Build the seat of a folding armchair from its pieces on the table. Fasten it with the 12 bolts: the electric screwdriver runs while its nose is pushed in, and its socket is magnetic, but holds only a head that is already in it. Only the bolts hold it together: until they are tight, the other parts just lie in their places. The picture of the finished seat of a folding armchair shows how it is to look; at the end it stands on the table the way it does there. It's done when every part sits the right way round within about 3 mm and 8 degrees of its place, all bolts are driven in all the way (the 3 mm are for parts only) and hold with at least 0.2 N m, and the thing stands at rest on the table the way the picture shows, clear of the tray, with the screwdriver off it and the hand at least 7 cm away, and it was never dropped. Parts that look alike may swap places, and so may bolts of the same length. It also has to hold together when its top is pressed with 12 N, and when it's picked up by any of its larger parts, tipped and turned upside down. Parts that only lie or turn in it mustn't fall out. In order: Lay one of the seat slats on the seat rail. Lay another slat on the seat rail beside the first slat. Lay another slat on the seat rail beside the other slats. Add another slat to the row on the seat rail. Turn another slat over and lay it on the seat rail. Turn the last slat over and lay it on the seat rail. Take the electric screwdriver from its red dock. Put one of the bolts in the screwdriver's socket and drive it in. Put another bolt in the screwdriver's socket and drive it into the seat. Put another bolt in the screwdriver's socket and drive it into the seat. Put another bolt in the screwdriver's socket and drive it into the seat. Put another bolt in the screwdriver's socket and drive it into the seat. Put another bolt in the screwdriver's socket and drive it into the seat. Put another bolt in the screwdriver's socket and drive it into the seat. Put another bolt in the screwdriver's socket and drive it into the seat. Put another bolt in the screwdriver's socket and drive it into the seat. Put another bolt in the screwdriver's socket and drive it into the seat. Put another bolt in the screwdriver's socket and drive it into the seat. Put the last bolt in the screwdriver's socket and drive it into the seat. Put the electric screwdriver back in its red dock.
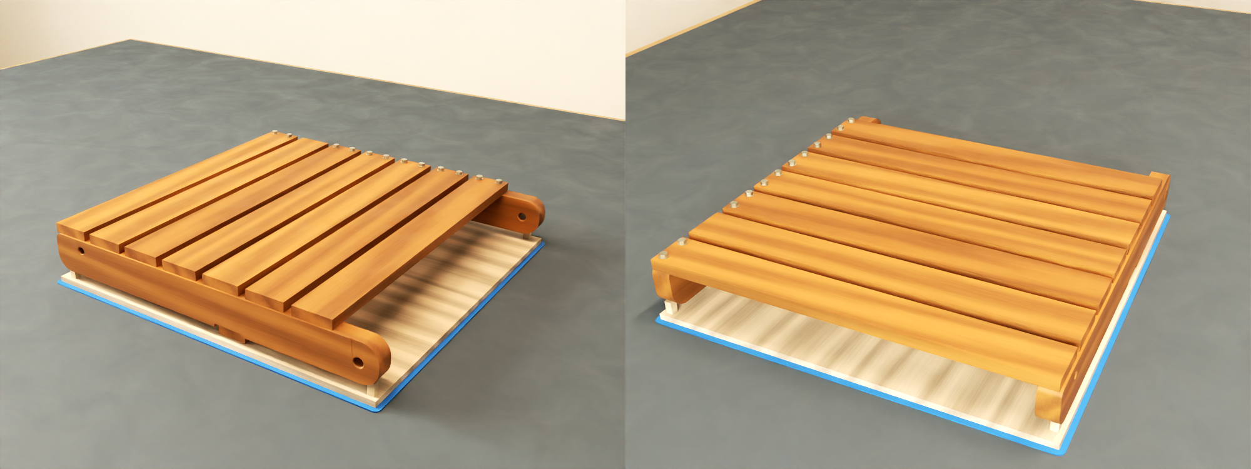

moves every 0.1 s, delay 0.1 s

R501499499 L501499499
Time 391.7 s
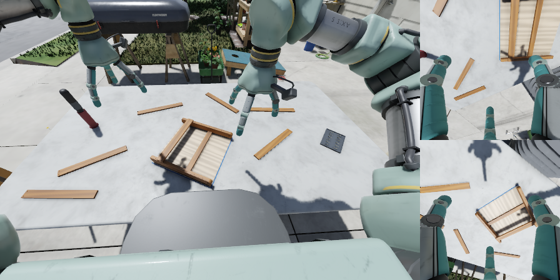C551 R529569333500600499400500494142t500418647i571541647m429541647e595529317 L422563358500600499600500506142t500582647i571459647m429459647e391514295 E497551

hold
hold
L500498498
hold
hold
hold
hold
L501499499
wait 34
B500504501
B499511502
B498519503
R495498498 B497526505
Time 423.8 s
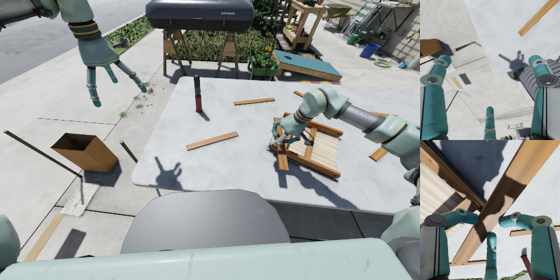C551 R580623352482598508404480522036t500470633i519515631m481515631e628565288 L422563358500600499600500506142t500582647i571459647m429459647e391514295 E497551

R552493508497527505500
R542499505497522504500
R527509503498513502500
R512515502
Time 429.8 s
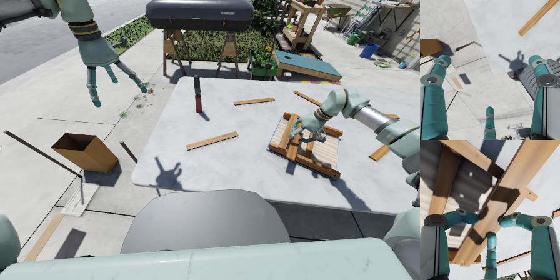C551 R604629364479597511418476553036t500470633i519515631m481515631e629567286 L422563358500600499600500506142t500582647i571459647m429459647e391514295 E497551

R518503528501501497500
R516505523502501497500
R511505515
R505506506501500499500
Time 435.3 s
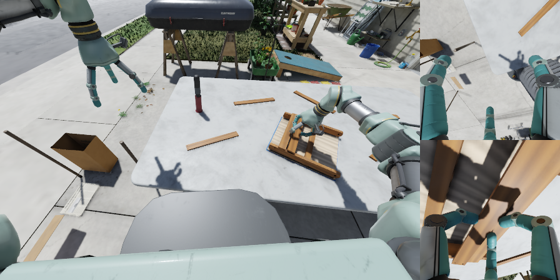C551 R611634376480597512418476552036t500470633i519515631m481515631e620569298 L422563358500600499600500506142t500582647i571459647m429459647e391514295 E497551

R500501499499498508500
R499501498
R499500498500499501500
R499501497
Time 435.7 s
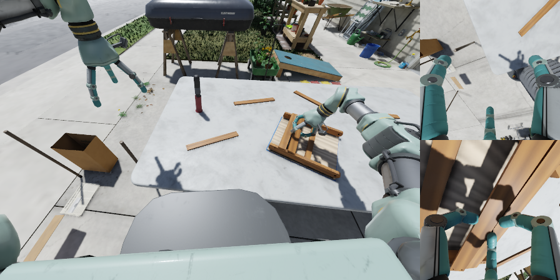C551 R612635376468594510420467550035t500470632i519515631m482515631e617570301 L422563358500600499600500506142t500582647i571459647m429459647e391514295 E497551

hold
R500502498
R499498498
hold
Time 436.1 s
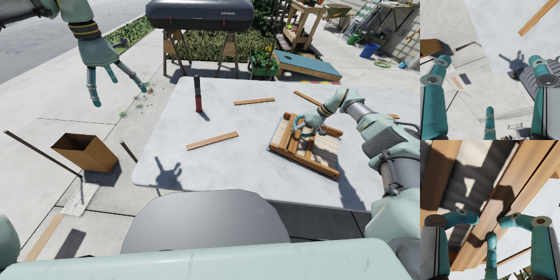C551 R612635376467594510420467550035t500471632i519515631m482515631e617570301 L422563358500600499600500506142t500582647i571459647m429459647e391514295 E497551

hold
hold
hold
hold
hold
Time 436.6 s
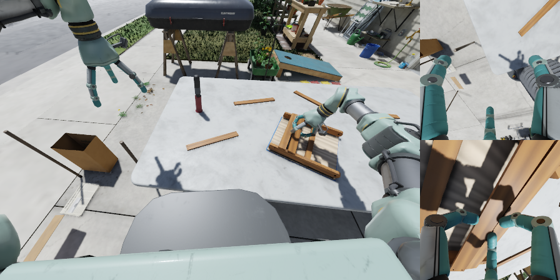C551 R612635376468594510420467550035t500471632i519515631m482515631e617570301 L422563358500600499600500506142t500582647i571459647m429459647e391514295 E497551

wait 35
R499497498
R499496498
R500496498500501501500
R500496498500502501500
R500497497500502500500
hold
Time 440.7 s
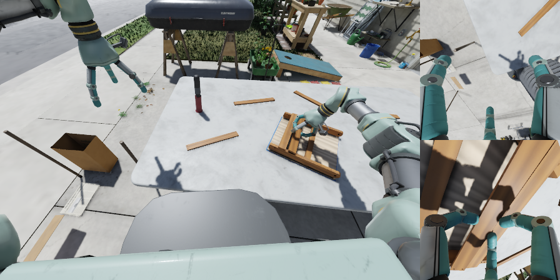C551 R612634376467594510421467551035t500471632i519515631m482515631e617570301 L422563358500600499600500506142t500582647i571459647m429459647e391514295 E497551

R499499498
R499500499
R499500500
R499500499
